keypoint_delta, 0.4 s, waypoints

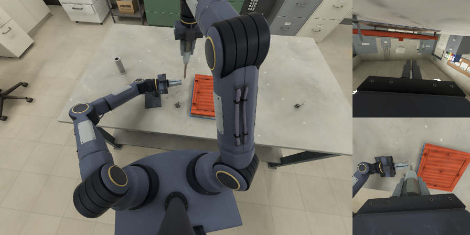R 48 402 537, 0 100 0, 99 0 14, 34. L 19 596 533, 99 0 14, -14 0 99, 4. Base. Camera 689, 0 89 45, 100 0 0

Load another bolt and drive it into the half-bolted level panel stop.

R521500505531500505465500495 L485493495499514504501514496 B500500500
